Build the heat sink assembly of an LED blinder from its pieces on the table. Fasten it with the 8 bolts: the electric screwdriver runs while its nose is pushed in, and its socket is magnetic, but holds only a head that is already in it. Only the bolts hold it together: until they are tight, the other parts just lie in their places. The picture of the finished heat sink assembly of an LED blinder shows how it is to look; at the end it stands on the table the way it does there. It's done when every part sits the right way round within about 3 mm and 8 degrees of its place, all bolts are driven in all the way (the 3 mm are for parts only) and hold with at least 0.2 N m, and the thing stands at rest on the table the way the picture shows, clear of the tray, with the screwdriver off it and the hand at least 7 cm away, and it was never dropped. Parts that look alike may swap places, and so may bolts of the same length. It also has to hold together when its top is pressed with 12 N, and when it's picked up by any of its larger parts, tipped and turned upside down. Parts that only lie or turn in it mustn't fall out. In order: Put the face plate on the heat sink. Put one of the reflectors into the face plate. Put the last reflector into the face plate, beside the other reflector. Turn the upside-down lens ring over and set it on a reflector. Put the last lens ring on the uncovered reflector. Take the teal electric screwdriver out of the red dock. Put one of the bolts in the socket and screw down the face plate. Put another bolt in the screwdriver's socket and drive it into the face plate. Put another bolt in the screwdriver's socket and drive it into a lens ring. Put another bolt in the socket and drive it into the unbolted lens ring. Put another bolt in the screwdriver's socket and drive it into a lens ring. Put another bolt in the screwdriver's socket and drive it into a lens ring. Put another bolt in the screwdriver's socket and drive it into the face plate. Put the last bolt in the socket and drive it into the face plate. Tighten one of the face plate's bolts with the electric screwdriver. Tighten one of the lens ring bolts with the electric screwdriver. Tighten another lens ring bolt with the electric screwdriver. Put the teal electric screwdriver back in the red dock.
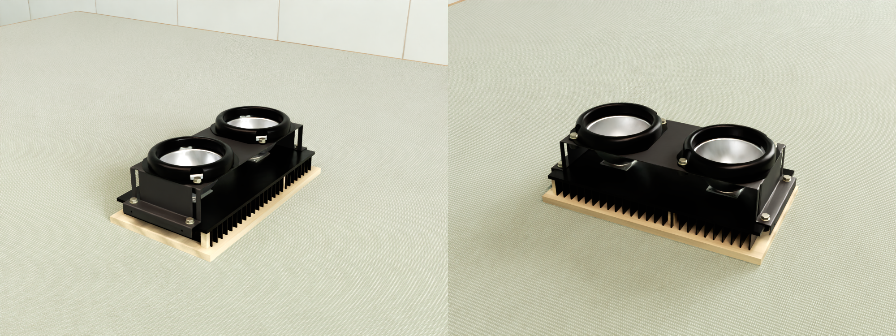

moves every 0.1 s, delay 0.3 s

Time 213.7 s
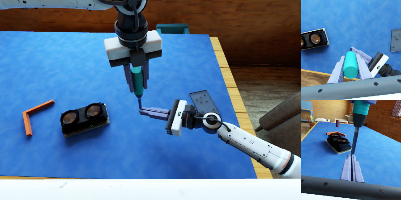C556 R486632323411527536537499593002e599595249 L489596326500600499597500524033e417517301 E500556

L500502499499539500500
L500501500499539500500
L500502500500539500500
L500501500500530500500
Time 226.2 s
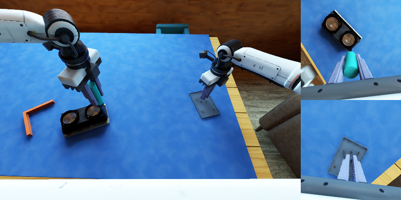C556 R561648350501600501585499553010e598561287 L448614329500600499528501596033e388523288 E500556

L502502500
L502503501
L501503502
L499502502
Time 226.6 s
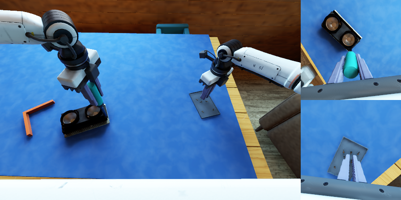C556 R561648350501600501585499553010e598561287 L448614328500600500528500596033e388523288 E500556

L498502502
L498503501
L498503500
L499503499
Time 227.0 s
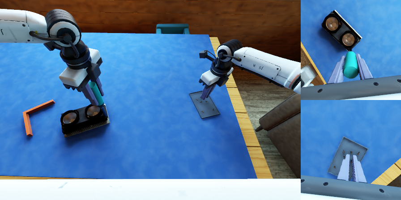C556 R561648350501600501585499553010e598561287 L448614329500600499528501596033e389523289 E500556

L500502499
L502500499
hold
L502500501
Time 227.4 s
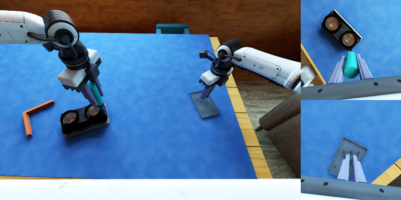C556 R561648350501600501585499553010e598561287 L448615328500600499528501596033e388523288 E500556

L501501502
L500501502
L498501501
hold
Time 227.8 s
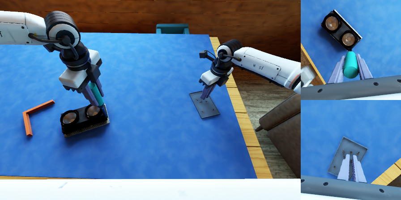C556 R561648350501600501585499553010e598561287 L448615328500600499528501596033e389523288 E500556

L499501499
hold
hold
hold
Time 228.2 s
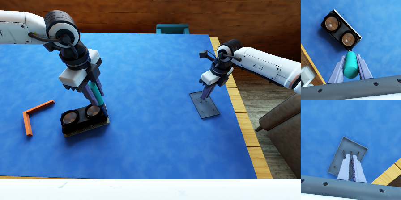C556 R561648350501600501585499553010e598561287 L448615329501600499528501596033e389523288 E500556

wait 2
L499500499
L498499498
L499499498
L502499499
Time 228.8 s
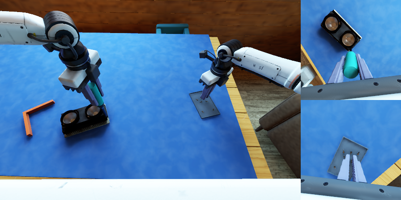C556 R561648350501600501585499553010e598561287 L448615329501600500528500596033e388523288 E500556

L503499500
L502499502
L501499503
L499499503
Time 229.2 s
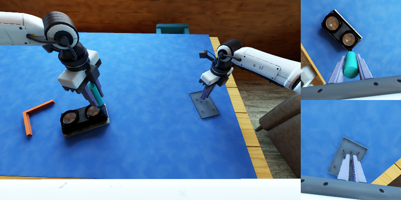C556 R561648350501600501585499553010e598561287 L448615328500600500528500596033e388523288 E500556

L498499502
L497500501
L498500499
L499500498
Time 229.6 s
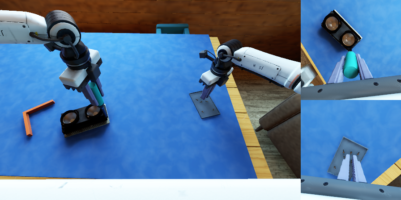C556 R561648350501600501585499553010e598561287 L448615329500600498528502596033e389523288 E500556

L501500498
L502500499
L503500501
L502500502
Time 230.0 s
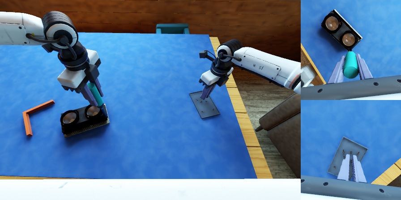C556 R561648350501600501585499553010e598561287 L448615328501600499528500596033e388524287 E500556

L501500502
L500500502
L499501502
L498501501
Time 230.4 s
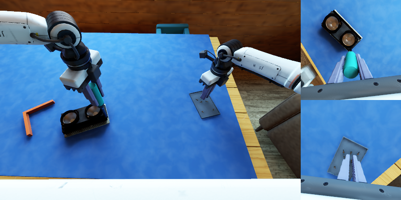C556 R561648350501600501585499553010e598561287 L448615328499600499528502596033e389523289 E500556

hold
L500500500
hold
hold
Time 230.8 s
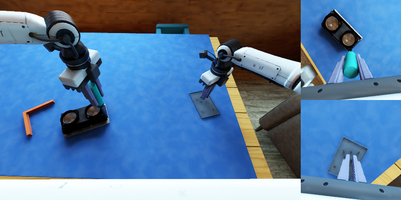C556 R561648350501600501585499553010e598561287 L448615329500600498528501596033e389524288 E500556

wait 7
R499503500500501500500 L500502500
R499507500500502500500 L500504499
R499510500 L499505499
R499511500500501500500 L499506499
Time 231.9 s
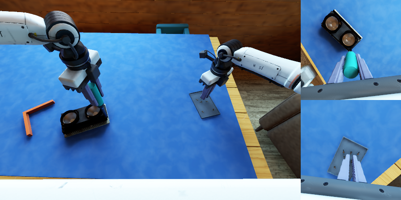C556 R561648350501600501585499553010e598561287 L448615328500600499528501596033e388524288 E500556

R499509500 L499506499
R499506500 L499506499
hold
hold
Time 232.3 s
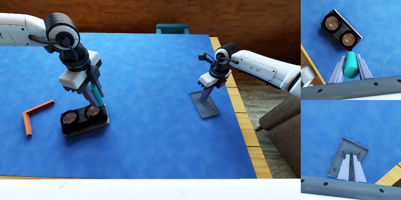C556 R561651350501600501586499551010e596563287 L448616328500600499528500596033e388524288 E500556

R499505499 L499505499
L499506499
hold
hold
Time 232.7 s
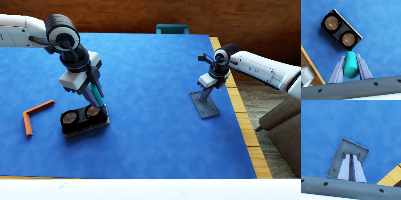C556 R561652351501600501586499551010e596563287 L448616328500600500528500596033e388524288 E500556

hold
hold
hold
L499505499
